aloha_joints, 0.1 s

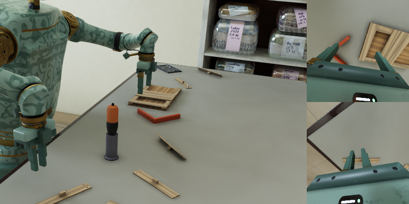R joints 10 107 -20 132 104 -69 76, 356 -400 73, 5 1 -100, 26 97 2, 20. L joints 64 59 -47 120 126 -134 100, 450 299 106, 0 0 -100, 0 100 0, 110. Torso joints 223. Base. Camera 905 -1282 643, -24 91 -34, 96 27 6
[1.118, 1.037, -0.827, 2.086, 2.202, -2.330, 1.753, 1.00, 0.176, 1.869, -0.352, 2.312, 1.819, -1.208, 1.320, 0.18, 0.223, 0.000, 0.000, 0.000]

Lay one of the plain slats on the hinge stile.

[1.119, 1.036, -0.827, 2.086, 2.202, -2.330, 1.754, 1.00, 0.145, 1.781, -0.273, 2.253, 1.733, -1.206, 1.318, 0.18, 0.223, 0.000, 0.000, 0.000]
